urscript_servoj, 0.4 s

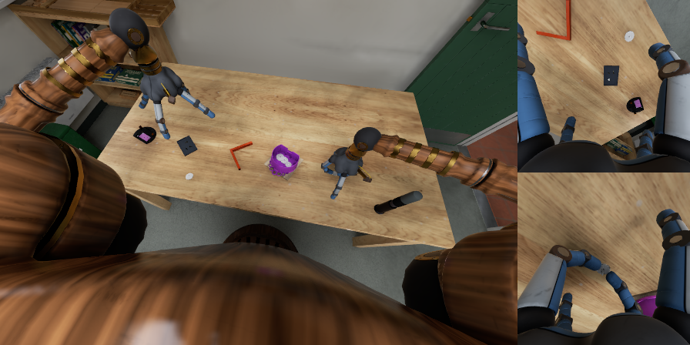R joints 65 78 -117 121 65 -74 -24, 516 -289 49, 0 0 -100, 6 100 0, 20, tips 0 -20 163, 121 0 174, 0 20 164, -122 0 174. L joints 78 77 -81 122 84 -105 42, 536 424 298, -1 0 -100, -100 0 1, 195, tips 0 110 179, 146 0 157, 0 -110 179, -144 0 160. Torso joints 357. Base. Camera 96 12 820, 42 8 -90, 18 -98 0
servoj([1.1355, 1.3601, -2.0406, 2.1098, 1.1273, -1.2944, -0.4239]) # right
rq_move(229) # right
set_thumb([0.000, -0.020, 0.163]) # right
set_index([0.121, 0.000, 0.174]) # right
set_middle([0.000, 0.020, 0.164]) # right
set_ring([-0.122, 0.000, 0.174]) # right
servoj([1.3660, 1.3436, -1.4053, 2.1342, 1.4647, -1.8311, 0.7395]) # left
rq_move(0) # left
set_thumb([0.000, 0.110, 0.179]) # left
set_index([0.146, 0.000, 0.157]) # left
set_middle([0.000, -0.110, 0.179]) # left
set_ring([-0.144, 0.000, 0.160]) # left
set_torso([0.357])
set_base([0.000, 0.000, 0.0000])

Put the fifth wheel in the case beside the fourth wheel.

servoj([1.1366, 1.3659, -2.0340, 2.1169, 1.1342, -1.2988, -0.4222]) # right
rq_move(248) # right
set_thumb([0.000, -0.016, 0.160]) # right
set_middle([0.000, 0.013, 0.159]) # right
set_ring([-0.121, 0.000, 0.174]) # right
servoj([1.3661, 1.3614, -1.4137, 2.1345, 1.4915, -1.8042, 0.7478]) # left
rq_move(15) # left
set_thumb([0.000, 0.100, 0.179]) # left
set_middle([0.000, -0.100, 0.179]) # left
set_ring([-0.146, 0.000, 0.157]) # left
set_torso([0.356])
set_base([0.000, 0.000, -0.0005])
